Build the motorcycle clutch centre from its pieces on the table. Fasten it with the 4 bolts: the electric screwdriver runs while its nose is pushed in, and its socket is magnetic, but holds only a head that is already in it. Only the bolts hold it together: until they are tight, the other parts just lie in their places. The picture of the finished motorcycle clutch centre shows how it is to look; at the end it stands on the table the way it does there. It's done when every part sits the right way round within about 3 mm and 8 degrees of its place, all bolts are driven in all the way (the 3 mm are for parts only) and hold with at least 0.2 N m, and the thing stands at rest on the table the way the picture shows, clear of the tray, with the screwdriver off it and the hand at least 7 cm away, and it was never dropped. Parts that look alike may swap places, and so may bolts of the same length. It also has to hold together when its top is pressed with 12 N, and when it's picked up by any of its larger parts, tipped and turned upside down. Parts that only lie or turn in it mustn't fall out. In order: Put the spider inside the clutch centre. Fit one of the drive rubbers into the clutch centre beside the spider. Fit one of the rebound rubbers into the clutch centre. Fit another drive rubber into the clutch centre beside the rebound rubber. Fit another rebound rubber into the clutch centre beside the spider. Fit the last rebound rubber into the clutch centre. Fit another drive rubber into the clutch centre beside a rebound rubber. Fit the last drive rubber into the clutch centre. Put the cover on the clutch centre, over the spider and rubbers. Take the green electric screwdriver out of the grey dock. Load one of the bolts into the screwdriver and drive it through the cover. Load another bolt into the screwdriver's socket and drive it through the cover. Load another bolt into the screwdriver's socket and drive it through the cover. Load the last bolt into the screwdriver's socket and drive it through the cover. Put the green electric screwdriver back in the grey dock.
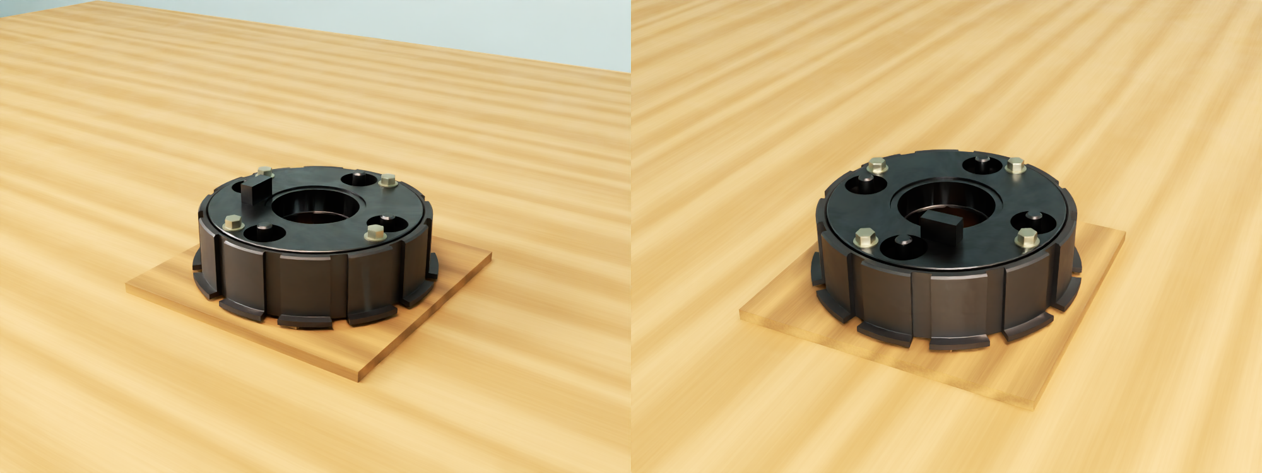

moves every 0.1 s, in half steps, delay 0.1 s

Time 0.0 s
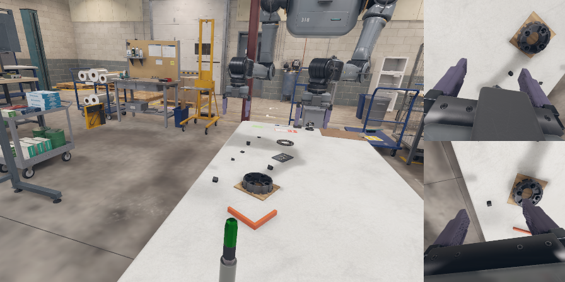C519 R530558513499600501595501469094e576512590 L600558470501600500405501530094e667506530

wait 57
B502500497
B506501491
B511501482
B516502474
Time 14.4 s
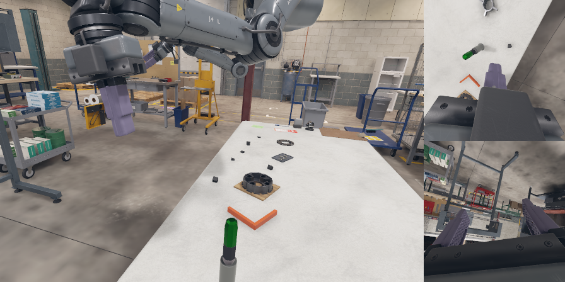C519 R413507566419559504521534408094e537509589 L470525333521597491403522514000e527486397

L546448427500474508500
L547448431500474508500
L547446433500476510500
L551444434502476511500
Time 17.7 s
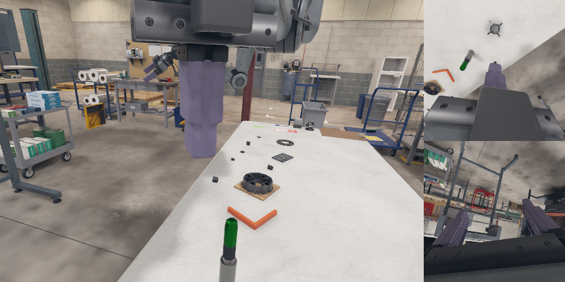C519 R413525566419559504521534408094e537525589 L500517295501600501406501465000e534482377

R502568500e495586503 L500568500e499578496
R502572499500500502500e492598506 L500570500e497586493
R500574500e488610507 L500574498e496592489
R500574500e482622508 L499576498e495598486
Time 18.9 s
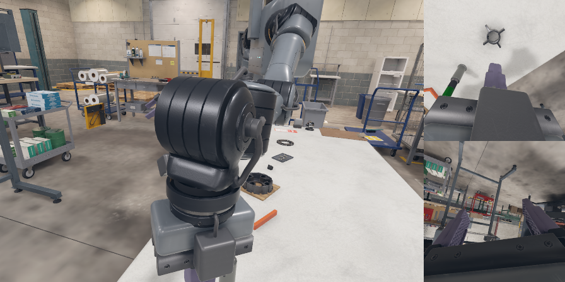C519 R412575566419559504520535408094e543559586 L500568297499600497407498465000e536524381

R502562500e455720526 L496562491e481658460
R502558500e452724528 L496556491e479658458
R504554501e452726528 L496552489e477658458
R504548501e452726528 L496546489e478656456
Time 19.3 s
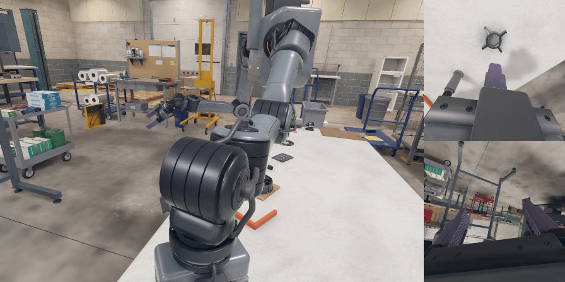C519 R412589566419559504520535408094e543569586 L500582297499600497407498465000e537535382

R502542500e452722530 L496540491e478652456
R502536500e450716529 L494534490e478646456
R502530500e452708530 L495530488e478636456
R502522500e452696528 L496522489e478626456
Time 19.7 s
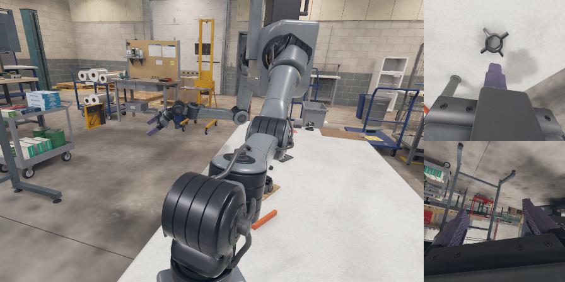C519 R412598566419559504520535408094e543579586 L500591297499600497407498465000e536544381

R502514500e452682528 L496514491e479614458
R501508502e455664526 L496508491e481600460
Re457644525 Le482586463
R502500500e460626521 Le483572467
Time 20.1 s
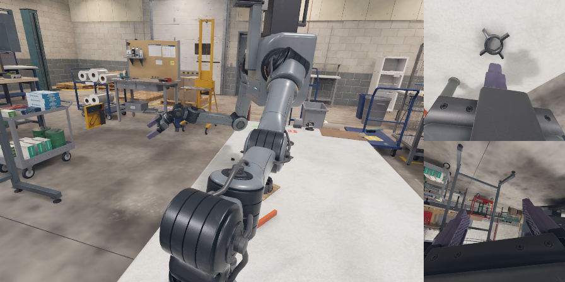C519 R412600566419559504520534408094e542586587 L500593296499600498407498465000e536550380

Re465606518 Le487558470
Re470588515 Le490548475
Re474570512 L499498496e491536479
Re479552509 Le494524484
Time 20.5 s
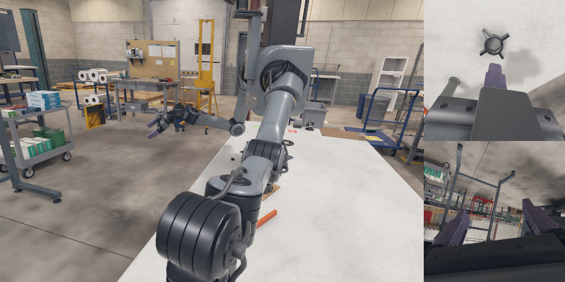C519 R413600566419558504520534408094e539598589 L500593296500600500407500465000e534557377

hold
hold
L500508500
L500520500
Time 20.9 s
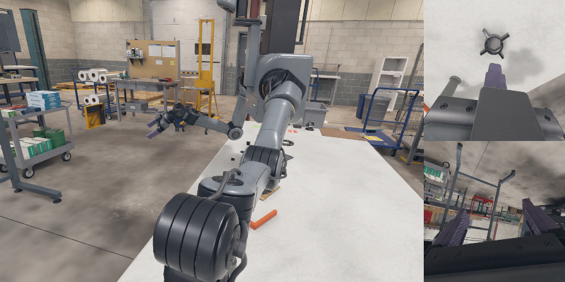C519 R413600566419558504520534408094e538601589 L500593295500600501407501465000e534558376

L500528500502498500500
L500534498
L499542496
L499548498500500498500
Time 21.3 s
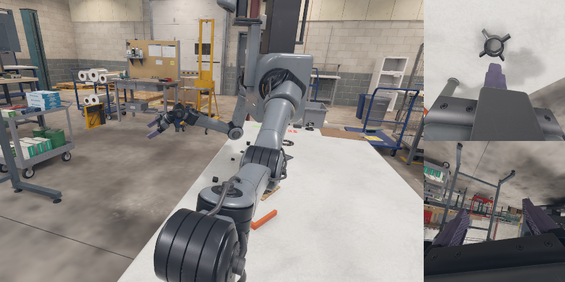C519 R413600566419558504520534408094e538601589 L500599295500600502407501464000e534559377

L500546498
L500540498
L500530500
L500524502
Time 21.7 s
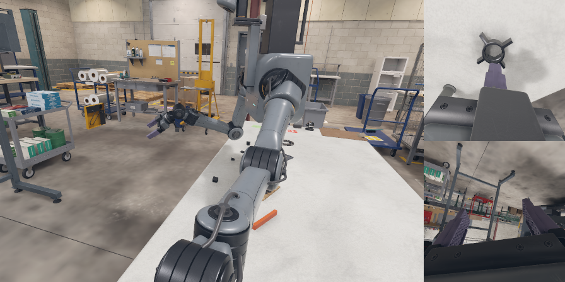C519 R413600566419558504520534408094e538601589 L500609295501600502407502464000e534559377

L500516500500500500500
L500510500
hold
L500502500
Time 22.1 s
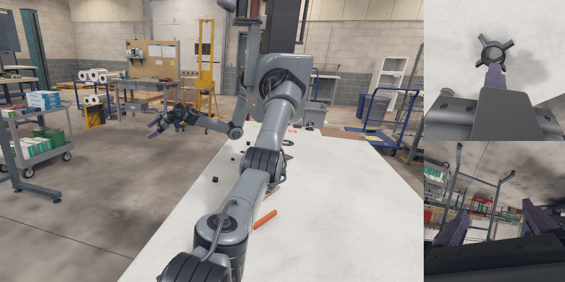C519 R413600566419558504520534408094e538601589 L500612295501600502407502464000e534559377

hold
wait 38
L500504500
L500508502
L500516502
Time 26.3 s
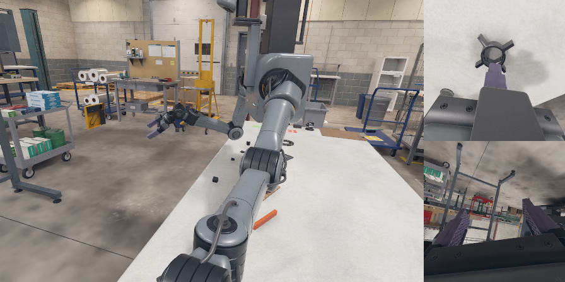C519 R413600566419558504520534408094e538601589 L500613295501600502407502464000e534560377

L502522500
L502528500
L502532500
L502532500498500501500
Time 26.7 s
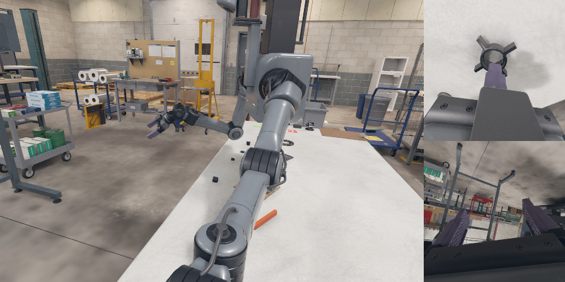C519 R413600566419558504520534408094e538601589 L500619295501600502407502464000e534560378

L502530500
L501528502
L500522502
L500518500
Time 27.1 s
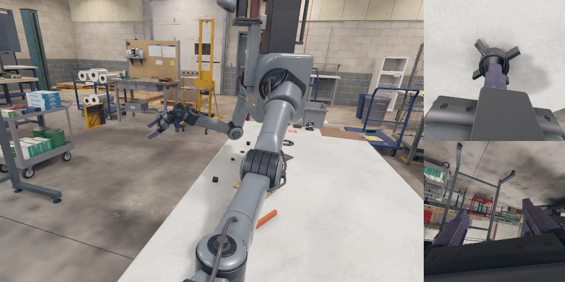C519 R413600566419558504520534408094e538601589 L500625296501600501407501464000e535561378

L500514500
L500510500
L500506500
L498502500
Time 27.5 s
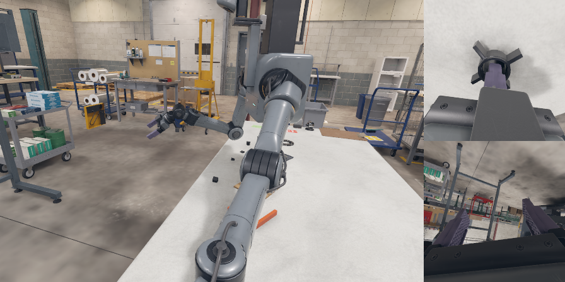C519 R413600566419558504520534408094e538601589 L500627296501600501407501464000e534561378

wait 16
L500500500500500500534
hold
hold
hold
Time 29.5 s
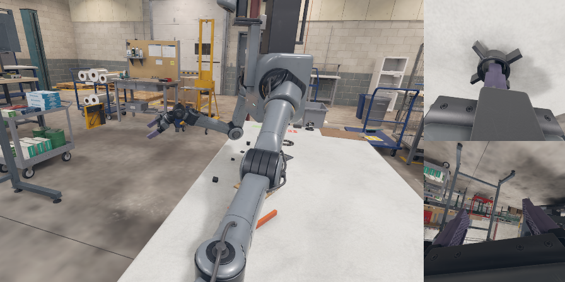C519 R413600566419558504520534408094e538601589 L500627296500600501407501464000e534561378

hold
hold
hold
hold
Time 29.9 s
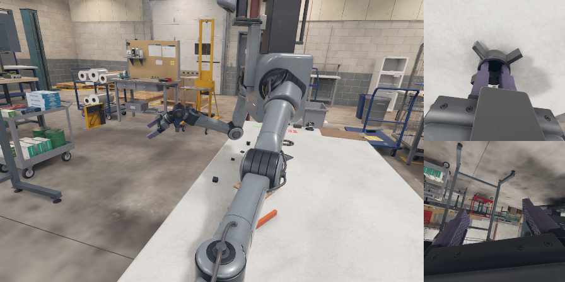C519 R413600566419558504520534408094e538601589 L500627296500600501407501464022e534561378

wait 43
L500496498
L500490500
L500476500
L500462500
L500448498
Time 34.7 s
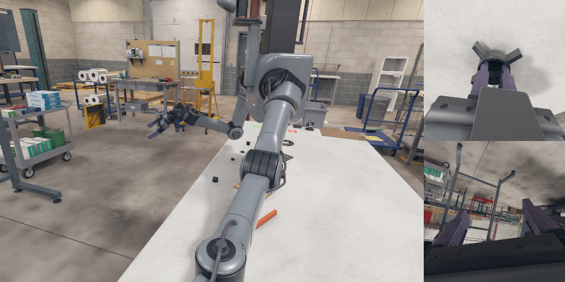C519 R413600566419558504520534408094e538601589 L500625296501600501407501464023e534562378

L500440498
L500444498
L500454498
L500466498
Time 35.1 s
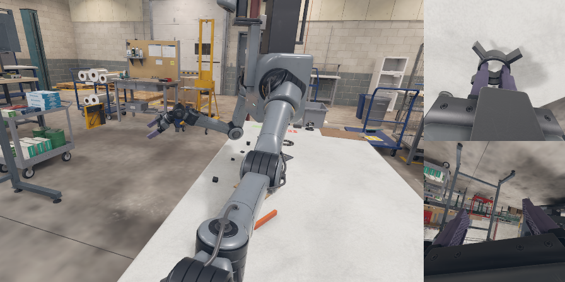C519 R413600566419558504520534408094e538601589 L500614296500600501407501464023e535563379

L499478498
L499488498
hold
hold
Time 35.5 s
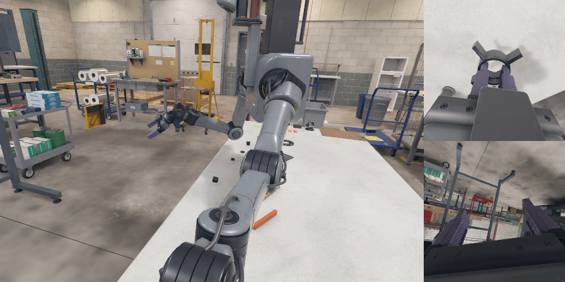C519 R413600566419558504520534408094e538601589 L500609296501600501407501464023e535562378

hold
hold
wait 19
R500494498 L500490500
R500482498e498482500 L500480500e500482500
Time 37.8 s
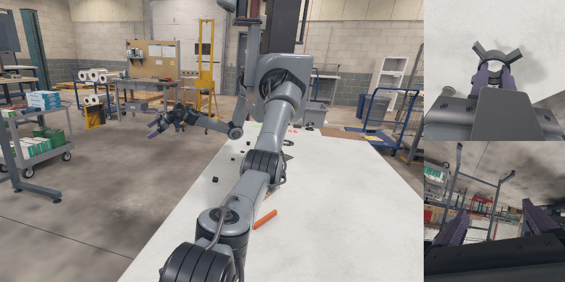C519 R413600566419558504520534408094e538601589 L500609296501600501407501464023e535562378

R498470500e500466500 L500468498e500466500
R498462500e500456500 L499456498e500454498
R500454500e500452500 L499450498e500450498
R500444498e500442500 L500442498e500442500
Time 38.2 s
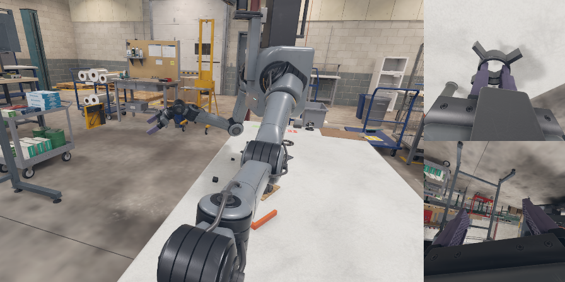C519 R413591566419558504520534408094e538592589 L500600296501600501407501464023e535553378

R500438498e500434500 L500434500e500436500
R498434500e502424499 L498430500e504428501
R498430500e505414497 L498428500e508422502
R499428498e510404494 L500428500e511418505
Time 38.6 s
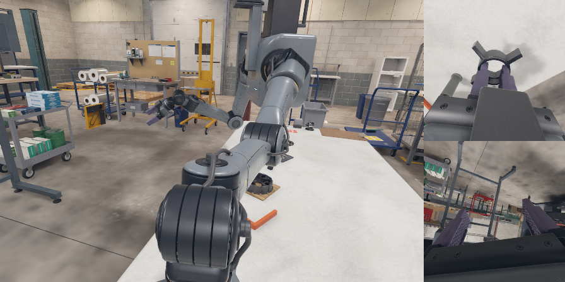C519 R413579566419558504520534408094e536584590 L500587296500600502407501464023e533543378

R499430498e514396491 L500428498e517416508
R498436500e519390488 L500432500e520418513
R500442500e524386487 L500438500e521422515
R500446500e528386486 L500446500e523428518
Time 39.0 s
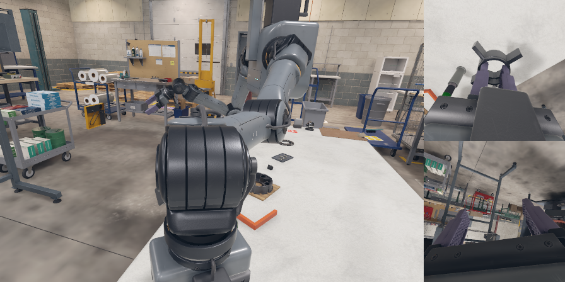C519 R413563566418558504520534408094e534571591 L500571296500600501407501464023e532526376

R498454500e528390484 L498454500e524436520
R499466498e530400485 L498464500e526446521
R499478498e530412485 L500476500e526458521
Re528430486 L500488500e524470518
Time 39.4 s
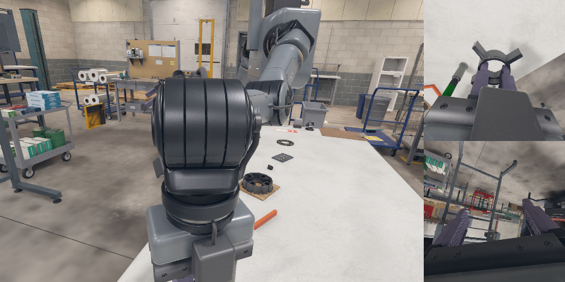C519 R413555566418558504520534408094e535561590 L500563296501600502407501464023e532518376

R500498500e521448489 Le521480513
Re514464493 Le516488510
Re510472494 L500496500e515490506
hold
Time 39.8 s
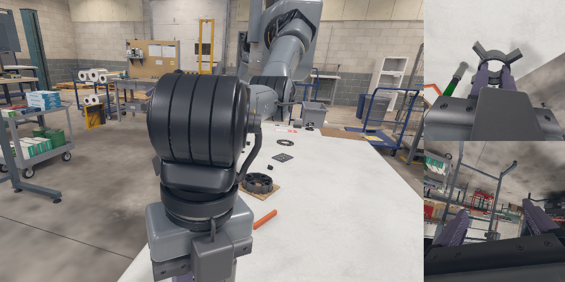C519 R413554566419558504520534408094e537555589 L500563296501600502407501464023e534515378

hold
hold
B499498501
B498493503
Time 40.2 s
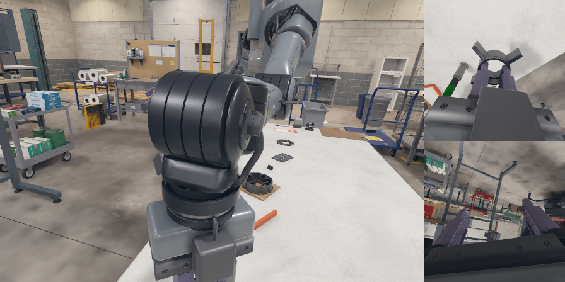C519 R413555566419558504520534408094e538555589 L500563296501600501407501464023e535515378

B497486507
B495479511
B494472514
B492465517
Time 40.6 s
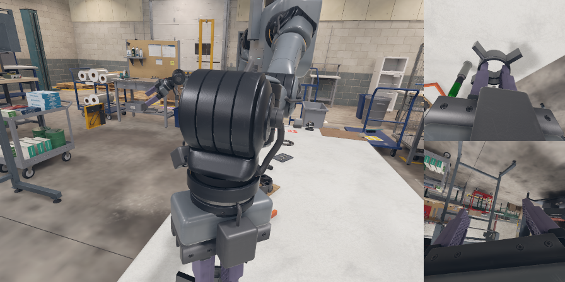C519 R412554570419558501523534409094e537555597 L508563302501600501408501461023e540515386

B491459520
B490454523
B489449525
B488444527
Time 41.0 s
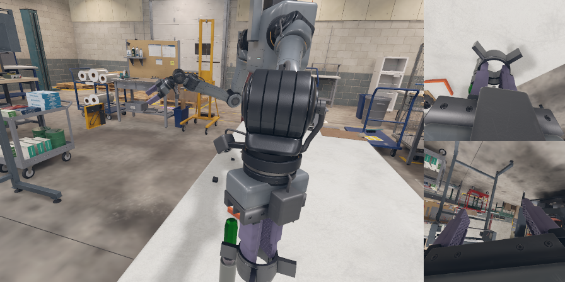C519 R411554578419558497528534411094e534555610 L523563317500600501410501455023e548515399

B487440529
B486437531
B486434533
B486432534
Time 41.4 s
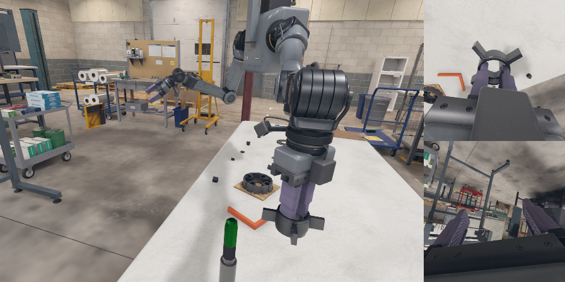C519 R408555592420558488538534414094e526555639 L546563344500600501416501446023e564515432

B486431534
B485431534
B485431535
R500500498 B486431534
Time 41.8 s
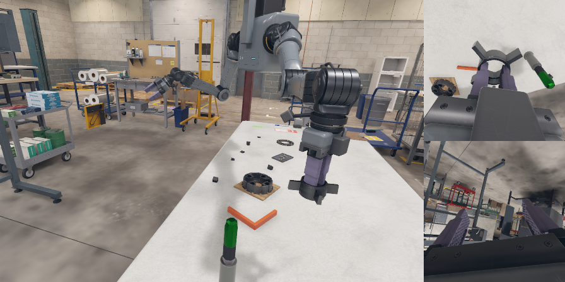C519 R404554605421558481545534418094e519555659 L564563370500600502421501439023e573515455

B486432533
B486435532
B487439531
B488442529
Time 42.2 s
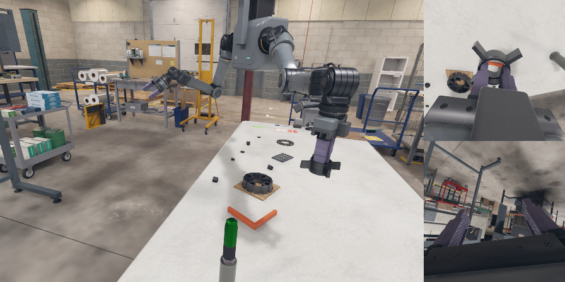C519 R397555619424558472554535424094e504555689 L583563404500600501428501430023e583516493

B488446526
B489451524
B490457522
B492462519
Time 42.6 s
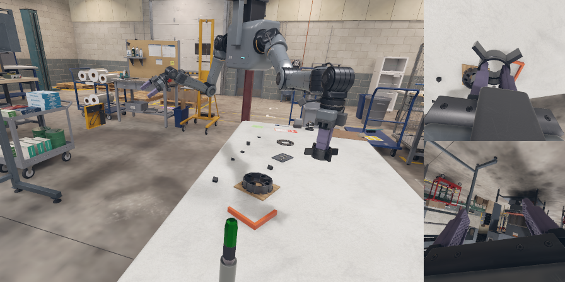C519 R392554628426558466560535428094e493555706 L594563428500600502434501425023e587516517

B493469516
B494475512
B496482509
B498489506
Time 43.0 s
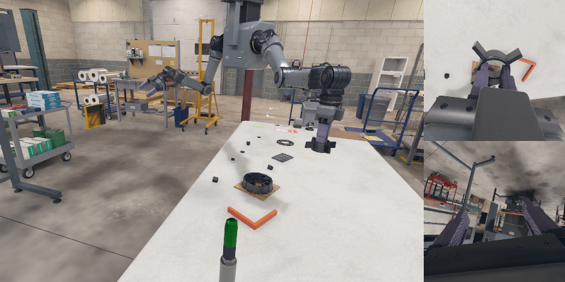C519 R389554633427558463563535430094e487555714 L599563441500600501437501422023e588516529

B499496502
hold
hold
hold
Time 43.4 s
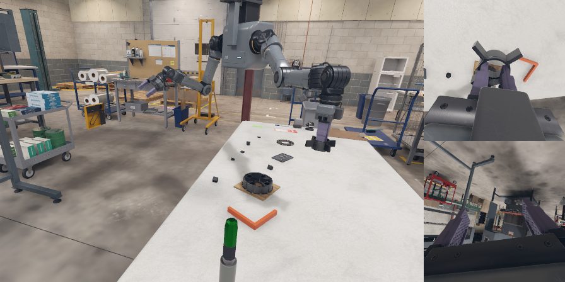C519 R389554633428558463563534430094e486555715 L599563441500600501437501422023e588516530

hold
hold
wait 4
L500500498
hold
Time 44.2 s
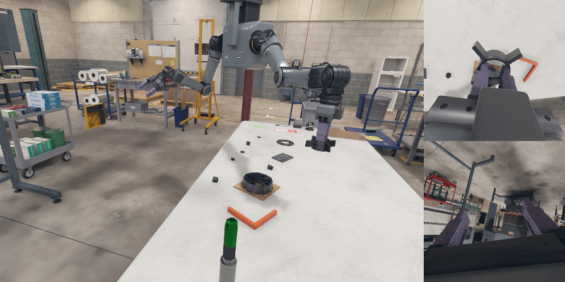C519 R389554633428558463563534430094e486555715 L599563442500600501437501422023e588515530

hold
L500496500
L495500503
L489508510500502500500
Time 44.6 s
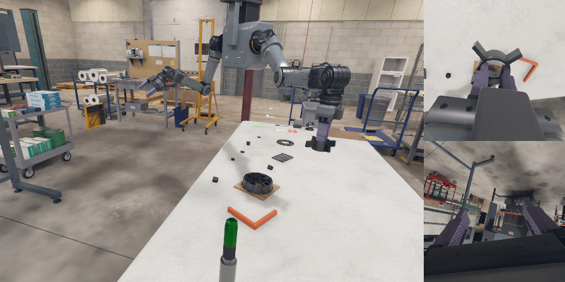C519 R389554633428558463563534430094e486555715 L599563442500600501437501422023e588516530

L479518518
L469528526500504500500
L458540537500506500500
L450552548500508500500
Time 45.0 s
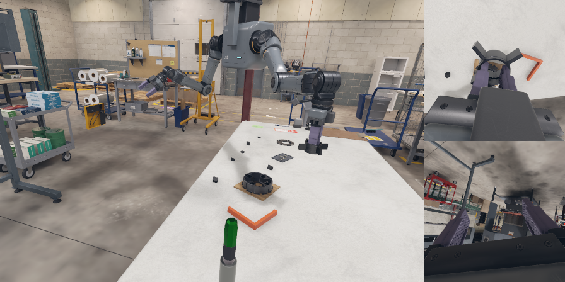C519 R389554633428558463563534430094e486555715 L592570448500600501435501424023e584525537

L442560552500508500500
L440560552500508500500
L441556550502508500500
L440554552502508500500
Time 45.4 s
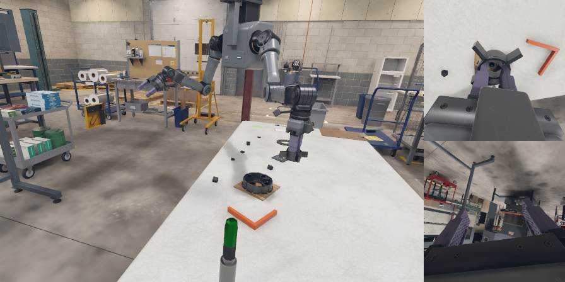C519 R389554633428558463563534430094e486555715 L579583459500600501430501429023e579538548

L438556553500508502500
L436558555500508502500
L440558554500508500500
L445554549500508500500
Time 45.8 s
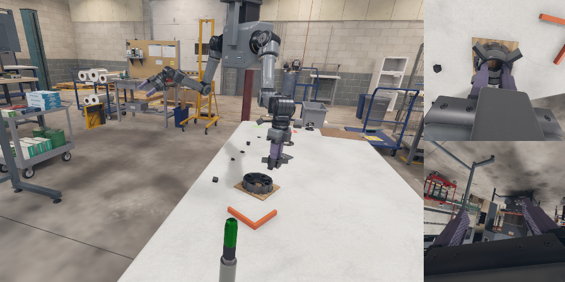C519 R389554633428558463563534430094e486555715 L566597471500600501426501433023e574547561

L456550539500506500500
L464546529500504500500
L475536519500504500500
L485530511
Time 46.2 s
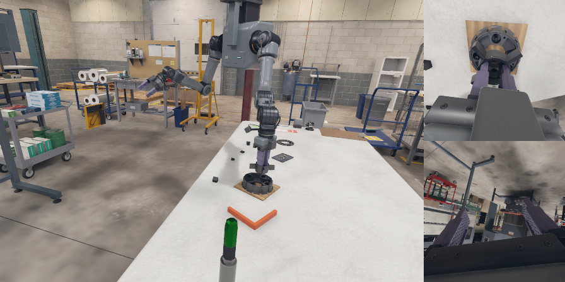C519 R389554633428558463563534430094e486555715 L558606478500600501423500436023e573550566

L493526504
L498522501
L499516498
L500512498
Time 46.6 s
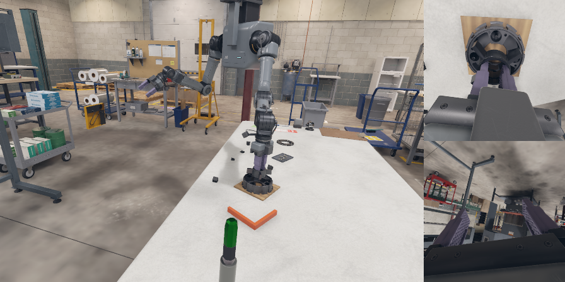C519 R389554633428558463563534430094e486555715 L557613479500600501423501436023e572550568

L500506498
L500504500
hold
hold
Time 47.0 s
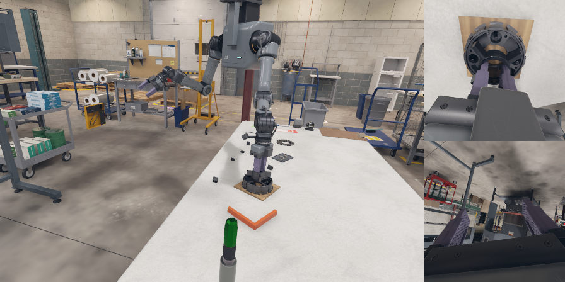C519 R389554633428558463563534430094e486555715 L557614479500600501423500436023e571550568

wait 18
L500498498
L502502499
L502506499
L500508498
L499508498
